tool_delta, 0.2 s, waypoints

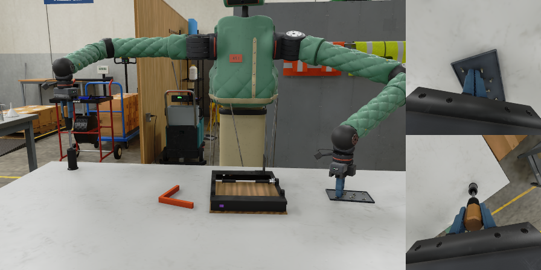R -607 222 1459, 1 100 0, -84 1 54, 31. L 494 460 1119, 0 100 0, 67 0 74, 2. Camera 475, 0 21 98, 100 0 0

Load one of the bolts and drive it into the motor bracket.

R500499486500500500490 L500499490500500500498
